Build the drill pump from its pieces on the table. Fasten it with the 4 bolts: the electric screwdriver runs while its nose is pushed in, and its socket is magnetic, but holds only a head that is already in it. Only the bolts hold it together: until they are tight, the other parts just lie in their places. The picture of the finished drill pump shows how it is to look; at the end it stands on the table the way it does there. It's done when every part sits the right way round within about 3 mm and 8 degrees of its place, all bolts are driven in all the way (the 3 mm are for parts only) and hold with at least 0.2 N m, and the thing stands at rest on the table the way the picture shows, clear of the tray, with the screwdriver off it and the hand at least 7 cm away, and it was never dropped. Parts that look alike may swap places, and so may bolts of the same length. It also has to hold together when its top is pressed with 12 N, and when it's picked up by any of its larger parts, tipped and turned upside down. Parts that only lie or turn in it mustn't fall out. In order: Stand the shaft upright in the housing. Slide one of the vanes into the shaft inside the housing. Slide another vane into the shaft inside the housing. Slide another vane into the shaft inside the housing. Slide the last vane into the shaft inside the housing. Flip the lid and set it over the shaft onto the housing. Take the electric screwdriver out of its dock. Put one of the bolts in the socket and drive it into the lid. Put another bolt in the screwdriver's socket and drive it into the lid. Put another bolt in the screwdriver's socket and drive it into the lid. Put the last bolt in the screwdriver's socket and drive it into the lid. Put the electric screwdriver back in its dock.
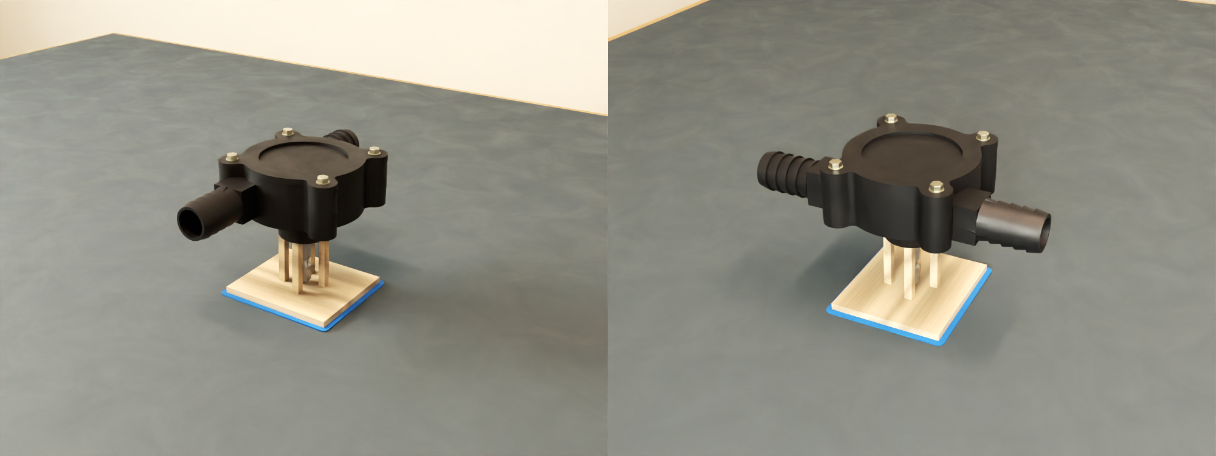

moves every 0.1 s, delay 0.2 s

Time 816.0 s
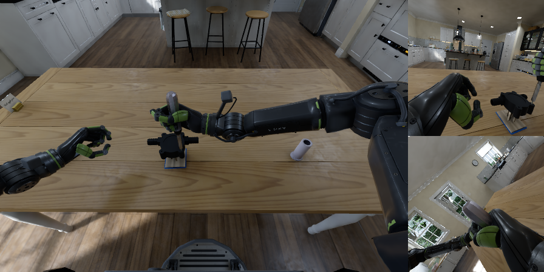C550 R465579326414500450450496586000t535565603i520539567m505538567r491533562l478532559e585553310 L423610334576558531509538408002t518466606i518440608m507456574r490460566l479461560e366552238 E500550

R501500499t499504497
hold
R500500499m500507488
Ri501505489
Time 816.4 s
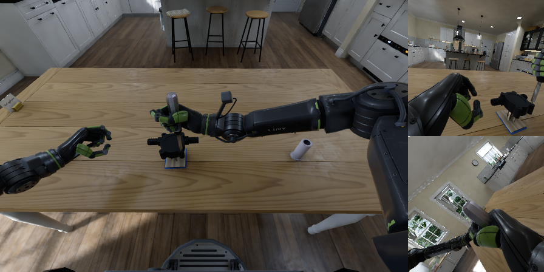C550 R465579326414500450450496586000t535565602i520539567m505538567r491533562l478532559e585553310 L423610334576558531509538408002t518466606i518440608m507456574r490460566l479461560e366552238 E500550

R501500498
hold
R503500499
R503500500
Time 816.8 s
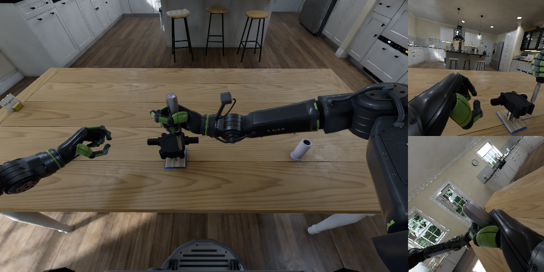C550 R465580326414500450450496586000t535565602i520539567m505538567r491533562l478532559e585554310 L423610334576558531509538408002t518466606i518440608m507456574r490460566l479461560e366552238 E500550

R502500501
R500500501m501507488
R498500500i501505490
R498500498
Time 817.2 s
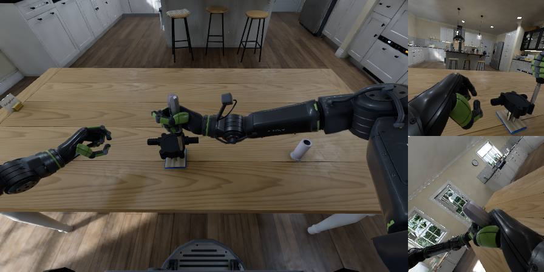C550 R465580327414500450450496586000t535565602i520539567m505538567r491533562l478532559e584554310 L423610334576558531509538408002t518466606i518440608m507456574r490460566l479461560e366552238 E500550

R500499497
R502499497
R504499498
R504499500 L501498498
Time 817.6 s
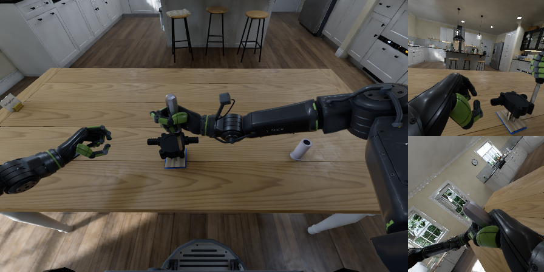C550 R465581327413501450450496586000t535565602i520539567m506538567r491533562l478532559e584554310 L423610334576558531509538408002t518466606i518440608m507456574r490460566l479461560e366552239 E500550

R502499501t498504497m500507488r499511492
R500499501l500508491
hold
R500499498
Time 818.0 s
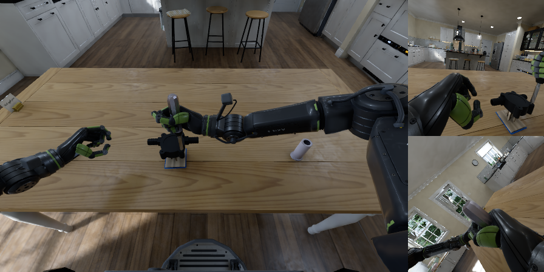C550 R465581327414500450450496586000t535565602i520539567m506538567r491533563l478532559e584553310 L423609334576558531509538408002t518466606i518440608m507456574r490460566l479461560e366552239 E500550

Rm499507488
hold
hold
Ri500505490
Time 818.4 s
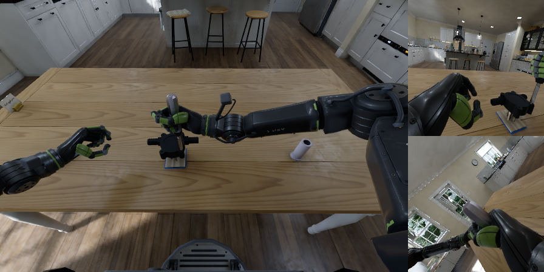C550 R465581327414501450450496586000t534565602i520539567m505538567r491534563l478532559e584554310 L423610334576558531509538408002t518466606i518440608m507456574r490460566l479461560e366552238 E500550

Rr499510491
hold
Re513543491
Rm500507488
hold
Ri501505490l500508490
hold
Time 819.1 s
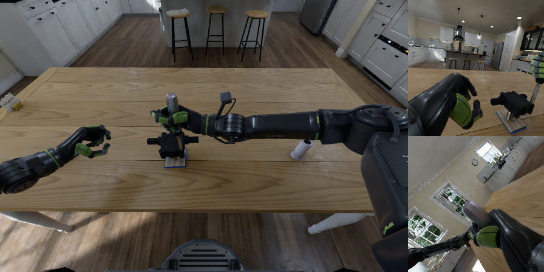C550 R465580327414500450450496586000t534565602i520539567m505538567r491533562l478532559e588564308 L423609334576558531509538408002t518466606i518440608m507456574r490460566l479461560e366552238 E500550

R501500500
R502502500
R502503499t499503498m501507488
hold
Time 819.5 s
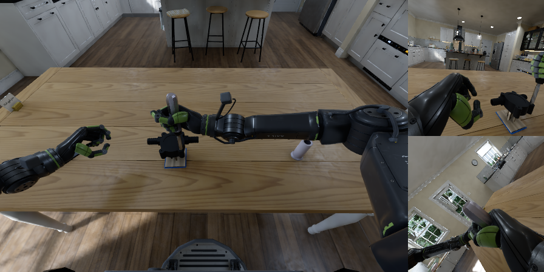C550 R465580327413500450450496586000t534565602i520539567m505538567r491533562l478532559e588564308 L423609334576558531509538408002t518466606i518440608m507456574r490460566l479461560e366552238 E500550

R501502500 L501499500
R501503500
hold
R502503500
Rm500507488
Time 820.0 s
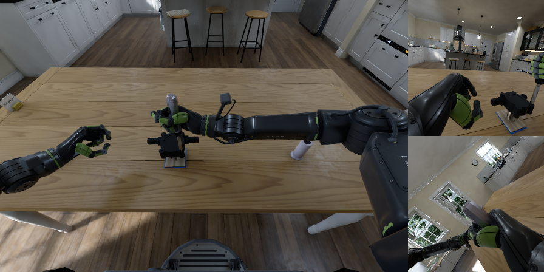C550 R465581327413500450450496586000t534565602i520539567m506538567r491533562l478532559e588564308 L423609334576558531509538408002t518466606i518440608m507456574r490460566l479461560e366552239 E500550

R502503500
hold
R502504501
hold
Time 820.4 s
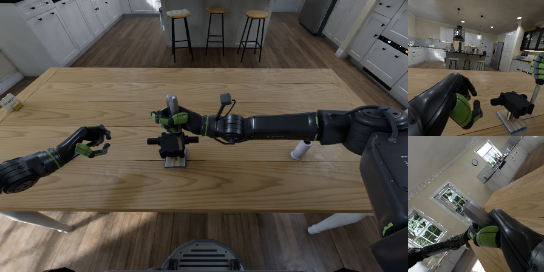C550 R465581327413500450450496586000t534565602i520539567m506538567r491533562l478532559e588564308 L423609334576558531509538408002t518466606i518440608m507456574r490460566l479461560e366552239 E500550

Rm499507488
hold
Rt500504498l501508490
hold
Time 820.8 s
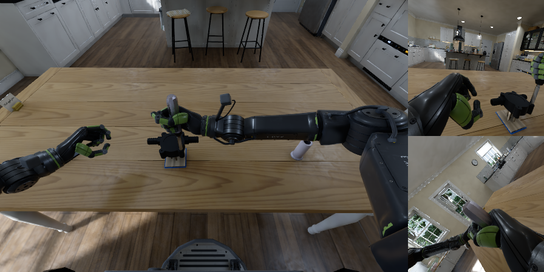C550 R465581327413500450450496586000t534565602i520539567m505538567r491533562l478532559e588564308 L423609335576558531509538408002t518466606i518440608m507456574r490460566l479461560e366552239 E500550

R502504500
hold
Rr500511491
hold
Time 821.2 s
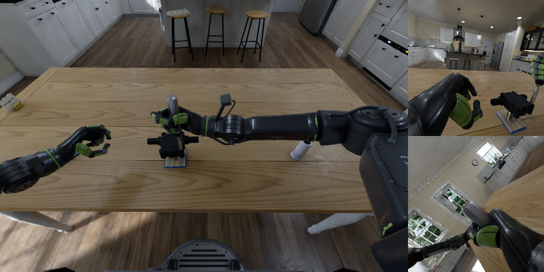C550 R465581327413500450450496586000t535565602i520539567m505538567r491533562l478532559e588565308 L423609334576558531509538408002t518466606i518440608m507456574r490460566l479461560e366552239 E500550

hold
hold
R502504500
Rm500507488l500508491
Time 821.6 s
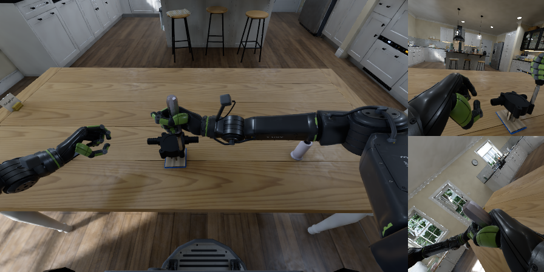C550 R465581327414500450450496586000t535565602i520539567m505538567r491533562l478532559e588565308 L423609334576558531509538408002t518466606i518440608m507456574r490460566l479461560e366552239 E500550

Rt499504497r499510491
hold
hold
R501504501r498510491
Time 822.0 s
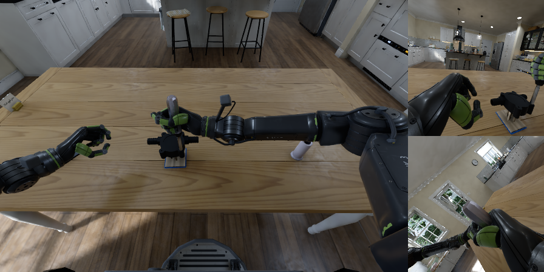C550 R465582327414500450450496586000t535565602i520539567m505538567r491533562l478532559e588565308 L423609334576558531509538408002t518466606i518440608m507456574r490460566l479461560e366552239 E500550

Rt498503498
hold
R502503500
hold
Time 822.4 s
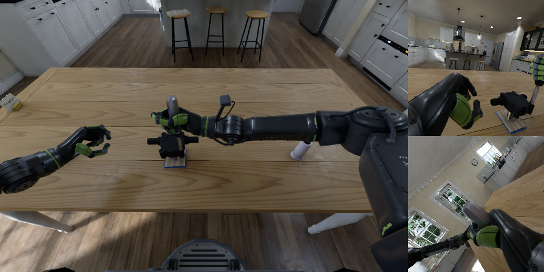C550 R465582327413500450450496586000t535565602i520539567m505538567r490533562l478532559e587565308 L423609335576558531509538408002t518466606i518440608m507456574r490460566l479461560e366552239 E500550

hold
Rr499511492
R502504500
hold
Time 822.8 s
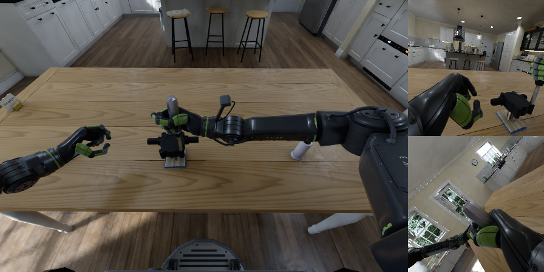C550 R465582327413500450450496586000t535565602i520539567m505538567r490533562l478532559e588565308 L423609334576558531509538408002t518466606i518440608m507456574r490460566l479461560e366552239 E500550

hold
hold
hold
hold
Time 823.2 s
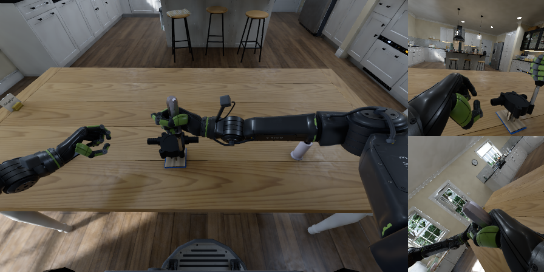C550 R465582327413500450450496586000t535565602i520539567m505538567r490533563l478532559e588565308 L423609334576558531509538408002t518466606i518440608m507456574r490460566l479461560e366552239 E500550

Rm501507488
Ri500505491e501514497
hold
R502503501t499504498
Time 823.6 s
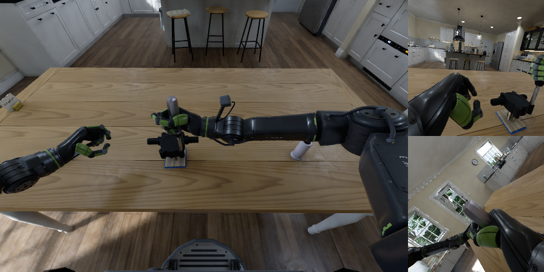C550 R465582327414501450450496586000t535565602i520539567m506538567r490533563l478532559e588566308 L423609334576558531509538408002t518466606i518440608m507456574r490460566l479461560e366552239 E500550

hold
R502504501m500507488r500510491
hold
hold
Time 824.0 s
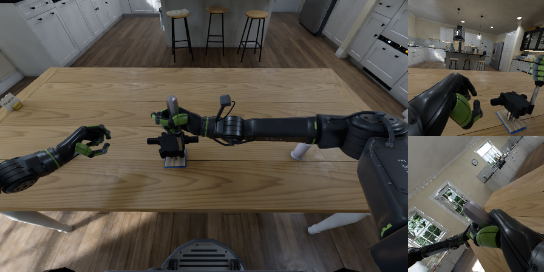C550 R465582327413500450450496586000t535565602i520539567m506538567r491533563l478532559e588568308 L423608335576558531509538408002t518466606i518440608m507456574r490460566l479461560e366552239 E500550

hold
Ri501505490
R502504501t499504497m499507489
Rr499510491
hold
hold
hold
hold
Rm500507488r498510491
hold
hold
Rl500508491
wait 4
Rr499511492
hold
hold
hold
Rt500503497
hold
hold
Rt499503498r500510491
hold
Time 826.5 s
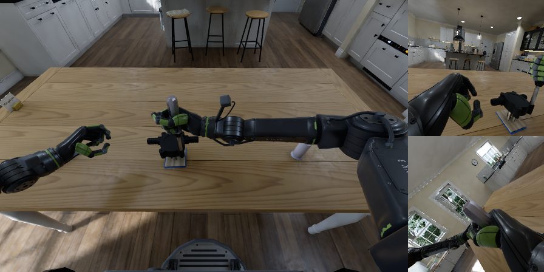C550 R465582327413500450450496587000t535565602i520539567m505538567r490533562l478532559e588568308 L423608335576558531509538408002t518466606i518440608m507456574r490460566l479461560e366552239 E500550

hold
Rt499503499
hold
hold
Rr499510491
Rt499503498
hold
Rl500508490
hold
Rr498510491
hold
hold
hold
hold
Rr499511492
hold
hold
hold
Rt498503498
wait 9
Rr500510491
hold
hold
Rt499504498
Rm501507488
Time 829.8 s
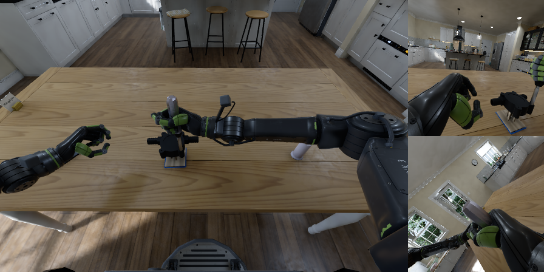C550 R465582327413500450450496587000t534565602i520539567m505538567r491533562l478532559e588568308 L423608335576558531509538408002t518466606i518440608m507456574r490460566l479461560e366552239 E500550

hold
Rr499510491l501509491
Rm500507488
hold
Rl500508491
Rr498510491
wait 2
Rt499504497m499507488
hold
Rl500508491
hold
Rr499511492
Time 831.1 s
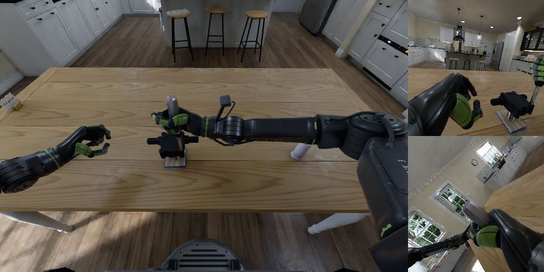C550 R465582327413500450450496587000t535566601i520539567m505538567r491533562l478532559e588568308 L423608335576558531509538408002t518466606i518440608m507456574r490460566l479461560e366552239 E500550

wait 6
Rm500507487
hold
hold
Rt500503497
Rr499510491
hold
Rt499503498
hold
Rt499503499
Ri500505489
hold
hold
hold
hold
hold
Rr500511491
hold
Rm501507488
hold
hold
Rm500507488r499510491l499508491
hold
hold
hold
Rr498510491
Rt498503498i501505490l500508491
Rm499507488
hold
Rl500508490
Rr499511492
hold
hold
Rm500507488
R502503500l501508491 L499499500
R502500500 L494499503502500502500
R501497500 L488501506504500505500
R501494500t499504498 L482510507506502509500
